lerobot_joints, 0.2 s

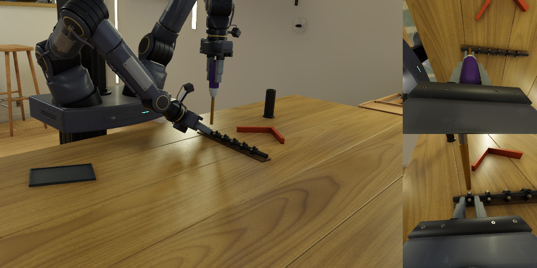R joints 4 63 22 110 101 17 1, 429 113 24, 14 84 -53, 99 -16 0, 20. L joints -7 23 13 100 -26 67 -67, 435 138 196, -1 0 -100, 99 -16 -1, 31. Torso joints 454. Base. Camera 1265 -798 397, -65 70 -30, 72 69 5
{"right_j1.pos": 4.5, "right_j2.pos": 63.4, "right_j3.pos": 22.2, "right_j4.pos": 110.0, "right_j5.pos": 101.3, "right_j6.pos": 17.0, "right_j7.pos": 1.2, "right_grip.pos": 18, "left_j1.pos": -7.4, "left_j2.pos": 23.0, "left_j3.pos": 13.3, "left_j4.pos": 100.3, "left_j5.pos": -26.2, "left_j6.pos": 66.8, "left_j7.pos": -67.1, "left_grip.pos": 29, "t1.pos": 454.4, "forward.pos": 0.0, "left.pos": 0.0, "turn_left.pos": 0.0}

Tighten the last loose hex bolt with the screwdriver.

{"right_j1.pos": 4.5, "right_j2.pos": 63.4, "right_j3.pos": 22.2, "right_j4.pos": 110.1, "right_j5.pos": 101.5, "right_j6.pos": 17.1, "right_j7.pos": 1.0, "right_grip.pos": 24, "left_j1.pos": -7.2, "left_j2.pos": 22.9, "left_j3.pos": 13.3, "left_j4.pos": 100.4, "left_j5.pos": -26.0, "left_j6.pos": 66.6, "left_j7.pos": -67.3, "left_grip.pos": 0, "t1.pos": 454.5, "forward.pos": 0.1, "left.pos": 0.0, "turn_left.pos": 0.0}
